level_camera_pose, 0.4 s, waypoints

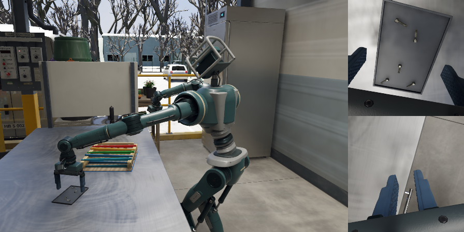R -162 470 1922, -23 93 30, 77 -1 64, 24. L -467 587 1059, 0 100 0, -98 0 19, 110. Base. Camera 1387, 0 22 97, 100 -1 0
R459617730477593530577499564024 L383647515500600500402500519110 B500500500

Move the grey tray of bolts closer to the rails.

L383651515499600500402499518110
